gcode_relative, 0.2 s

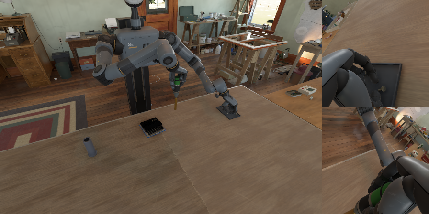R 507 81 296, 0 0 -100, -38 93 0, 26, tips 17 17 124, 25 58 125, 6 60 124, -14 43 56. L 560 476 13, 0 -1 -100, -74 -68 1, 5, tips 17 -31 107, 25 -61 109, 6 -44 75, -13 -40 67. Base. Camera 1181 -288 722, -74 30 -60, 38 92 -2

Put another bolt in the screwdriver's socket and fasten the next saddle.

T1 G91 G1 X0.0 Y0.0 Z0.0 A0.0 B0.0 C0.0 S11.1
T2 G91 G1 X-0.1 Y-0.7 Z-3.6 A0.0 B0.0 C0.0 S3.9
